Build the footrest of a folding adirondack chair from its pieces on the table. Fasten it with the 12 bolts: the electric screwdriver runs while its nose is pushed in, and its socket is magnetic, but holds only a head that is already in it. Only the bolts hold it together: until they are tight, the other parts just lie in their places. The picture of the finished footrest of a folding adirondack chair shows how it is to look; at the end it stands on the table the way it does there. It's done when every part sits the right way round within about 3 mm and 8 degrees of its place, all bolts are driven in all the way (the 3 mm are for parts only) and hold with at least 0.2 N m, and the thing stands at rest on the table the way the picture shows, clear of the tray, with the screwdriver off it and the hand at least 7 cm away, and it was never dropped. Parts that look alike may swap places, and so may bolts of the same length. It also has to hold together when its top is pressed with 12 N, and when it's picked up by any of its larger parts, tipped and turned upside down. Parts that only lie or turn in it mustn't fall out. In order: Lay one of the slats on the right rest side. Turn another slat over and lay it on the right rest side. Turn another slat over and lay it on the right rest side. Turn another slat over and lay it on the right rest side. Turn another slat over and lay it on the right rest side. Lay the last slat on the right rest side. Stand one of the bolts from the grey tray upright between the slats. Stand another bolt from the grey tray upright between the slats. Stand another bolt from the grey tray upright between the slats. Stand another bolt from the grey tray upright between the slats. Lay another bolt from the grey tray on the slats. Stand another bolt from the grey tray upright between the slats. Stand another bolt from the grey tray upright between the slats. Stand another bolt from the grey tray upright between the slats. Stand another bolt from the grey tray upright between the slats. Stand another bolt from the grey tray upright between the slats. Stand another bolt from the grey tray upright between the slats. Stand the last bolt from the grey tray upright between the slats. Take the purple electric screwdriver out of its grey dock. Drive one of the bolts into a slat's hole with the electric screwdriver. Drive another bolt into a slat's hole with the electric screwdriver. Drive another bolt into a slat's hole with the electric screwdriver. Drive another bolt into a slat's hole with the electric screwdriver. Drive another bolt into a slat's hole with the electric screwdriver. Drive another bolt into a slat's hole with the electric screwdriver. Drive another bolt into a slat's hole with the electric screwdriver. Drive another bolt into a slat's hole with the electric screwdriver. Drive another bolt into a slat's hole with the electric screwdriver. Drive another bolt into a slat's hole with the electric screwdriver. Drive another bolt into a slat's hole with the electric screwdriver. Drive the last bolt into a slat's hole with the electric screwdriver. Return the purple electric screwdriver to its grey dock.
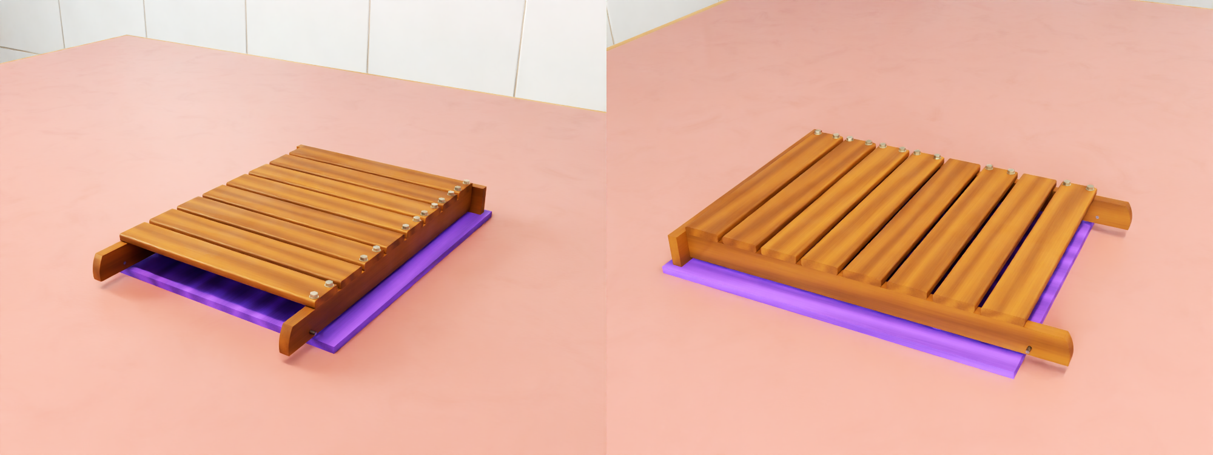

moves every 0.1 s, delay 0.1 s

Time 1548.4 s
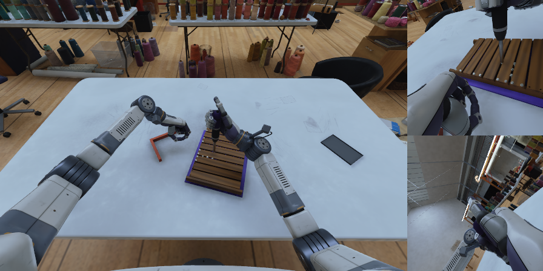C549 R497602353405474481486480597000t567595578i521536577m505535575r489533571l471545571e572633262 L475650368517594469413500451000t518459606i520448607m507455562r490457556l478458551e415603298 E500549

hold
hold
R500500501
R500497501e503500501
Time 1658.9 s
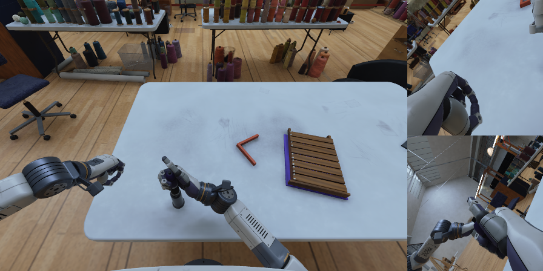C549 R463618301413475457460482590000t567595578i521536576m505534572r489532569l471545571e566638237 L424639317500600500466500406000t518459606i520448607m507455562r490457556l478458551e361576233 E500549

R501505500
R500499500
R501499500
R501499501
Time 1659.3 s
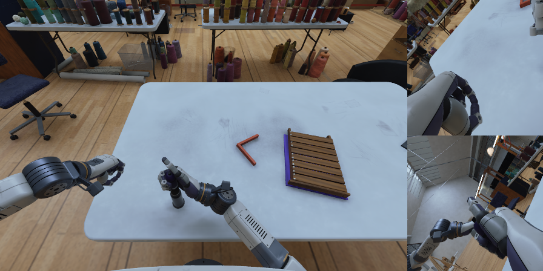C549 R463619301413475457460482590000t567595578i521536576m505534572r489532569l471545571e565638237 L424639317500600500466500406000t518459606i520448607m507455562r490457556l478458551e361576233 E500549

hold
hold
hold
hold
hold
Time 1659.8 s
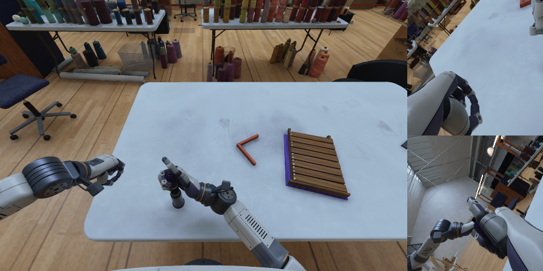C549 R463618301413474457460482590000t567595578i521536576m505534572r489532569l471545571e565638237 L424639317500600500466500406000t518459606i520448607m507455562r490457556l478458551e361576233 E500549

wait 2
R501500500500500500500i500500496m500503494r500503494
Ri500507508m500508509r500507509l500503505
Ri501525521m500527528r499524525l499511514
Ri502537526m500541535r499538533l498521518
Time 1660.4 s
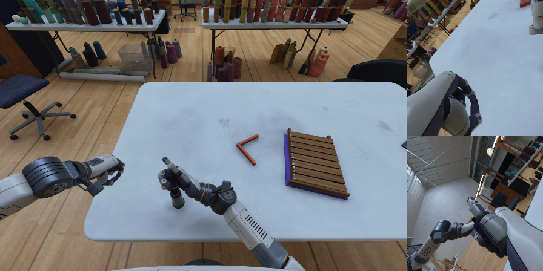C549 R463618301414474457461482590000t567595579i521539581m505537578r489535575l471546574e565638237 L424639317500600500466500406000t518459606i520448607m507455562r490457556l478458551e361576233 E500549

Ri502539518m500543526r498539525l498516512
Ri501524508m500523511r499521511l498509505
Rm500512503r499511503l499506502
Ri500501500
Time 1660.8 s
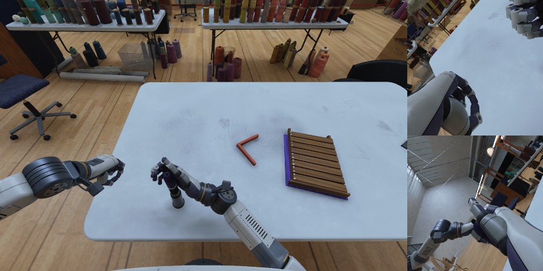C549 R463618301413474457460482590000t564596580i523581605m505581611r487575605l469565590e566638237 L424639317500600500466500406000t518459606i520448607m507455562r490457556l478458551e361576233 E500549

Rm500503500
Rr500501500
R500500501
R501500505
R502500510
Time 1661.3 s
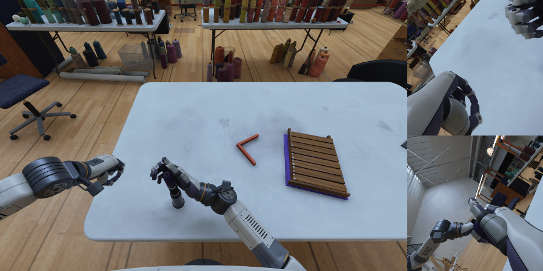C549 R463618301413474457460482590000t564596580i523580605m505584611r487578606l468568591e566638237 L424639317500600500466500406000t518459606i520448607m507455562r490457556l478458551e361576233 E500549

R503500513
R503500513
R504501513
R506501515
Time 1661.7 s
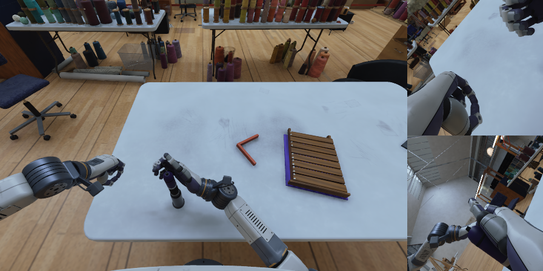C549 R464618306414474457460482590000t564596580i523580605m505584611r487578606l468568591e565638241 L424639317500600500466500406000t518459606i520448607m507455562r490457556l478458551e361576233 E500549

R510502521
R514503526
R517504530
R517504529
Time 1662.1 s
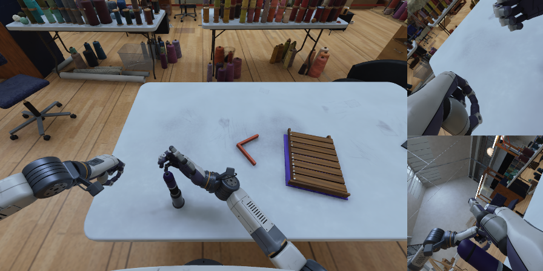C549 R468619313414474457460482590000t564596580i523580605m505584611r487578606l468568591e565638245 L424639317500600500466500406000t518459606i520448607m507455562r490457556l478458551e361576233 E500549

R514502525
R511501520
R507501513
R505502509
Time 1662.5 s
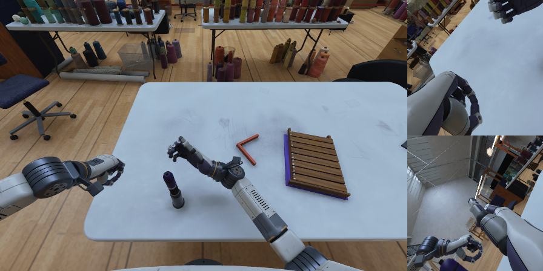C549 R474620324414474457460482590000t564596580i523580605m505584611r487578606l468568591e565636253 L424639317500600500466500406000t518459606i520448607m507455562r490457556l478458551e361576233 E500549

R502501505
R501501503
R500500501
hold
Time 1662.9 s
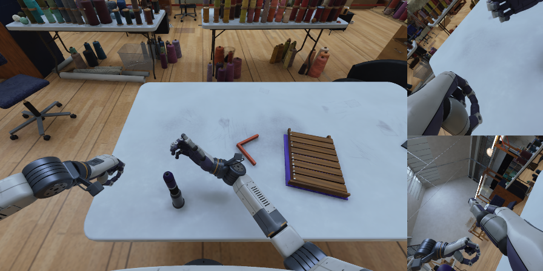C549 R475621326414474457460482590000t564596580i523580605m505584611r487578606l468568591e565636254 L424639317500600500466500406000t518459606i520448607m507455562r490457556l478458551e361576233 E500549

hold
hold
hold
hold
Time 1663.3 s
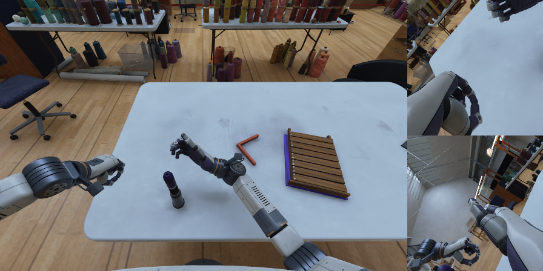C549 R475621326413474457460482590000t564596580i523580605m505584611r487578606l468568591e565636254 L424639317500600500466500406000t518459606i520448607m507455562r490457556l478458551e361576233 E500549

hold
hold
hold
hold
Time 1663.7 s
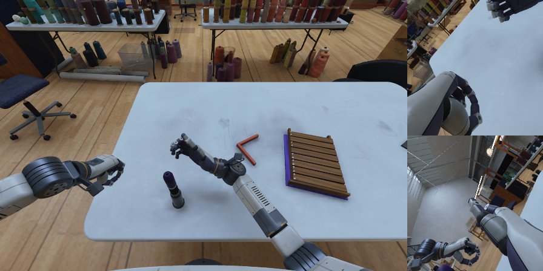C549 R475621326413474457460482590000t564596580i523580605m505584611r487578606l468568591e565636254 L424639317500600500466500406000t518459606i520448607m507455562r490457556l478458551e361576233 E500549

done
